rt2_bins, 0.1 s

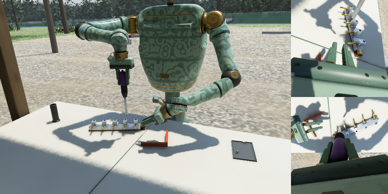R 397 -120 301, 0 2 -100, 21 -98 -1, 33. L 405 -11 107, 8 -85 -53, -99 -14 7, 15. Base. Camera 1300 437 618, -84 -41 -35, -42 91 -4

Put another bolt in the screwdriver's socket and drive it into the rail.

0 115 123 120 128 128 128 255 126 146 127 134 132 138 221 128 128 128
